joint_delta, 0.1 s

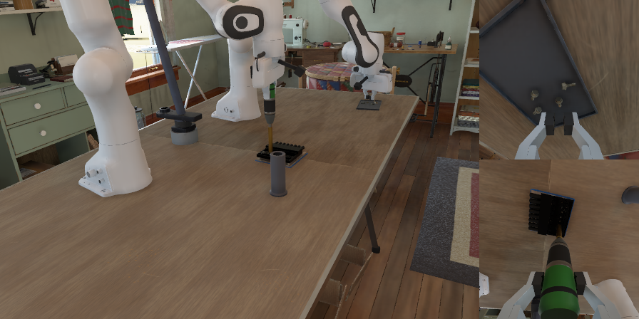R joints 31 -7 14 145 2 42 36, 379 -42 979, 0 0 -100, 14 -99 1, 35. L joints -30 35 -7 119 10 27 -157, 517 719 792, 0 0 -100, -92 38 0, 11. Camera 875 -1063 1251, -47 79 -39, 87 49 -6

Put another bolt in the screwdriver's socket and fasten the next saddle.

R500505500503499492500490
